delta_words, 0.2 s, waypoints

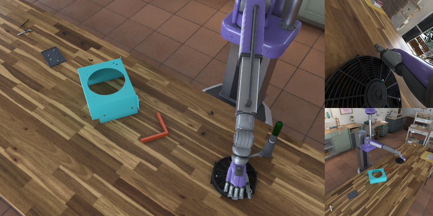R 309 1327 654, -6 100 0, -15 -1 -99, 0, tips 64 95 80, 24 90 110, 5 93 116, -14 88 111, -33 77 96. Base. Camera 1344, 0 77 63, 100 0 0

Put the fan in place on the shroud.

R left 6 down 1 away 53 cw 10t500500500i499496500m500499500r501495500l500501500 B500500500
